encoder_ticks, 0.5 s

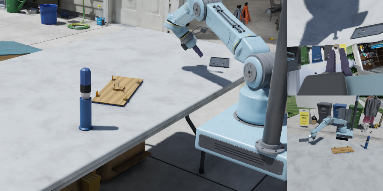R joints 29 65 -5 54 -63 102 -82, 536 -413 80, -59 -33 -74, 49 -87 1, 11. Torso joints 460. Base. Camera -467 1405 680, 55 -75 -37, -80 -60 4
2374,2790,1991,2668,1326,3211,1111,11,460,0,0,2048

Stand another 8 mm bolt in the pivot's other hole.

2413,2753,1993,2816,1195,2910,1138,11,461,0,0,2048
